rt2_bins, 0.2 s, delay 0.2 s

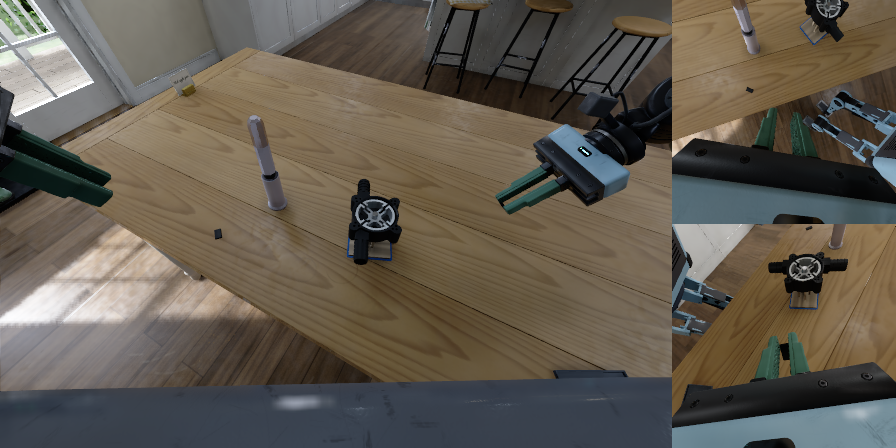R 475 -291 929, -14 72 -68, 98 20 0, 14. L 404 256 1049, 21 -37 -91, -87 -50 0, 20. Base. Head -1 54. Camera 205 -1 1245, 59 -1 -81, -2 -100 0

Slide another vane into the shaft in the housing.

0 131 161 125 161 139 151 234 128 128 128 128 128 128 208 128 128 128 128 128
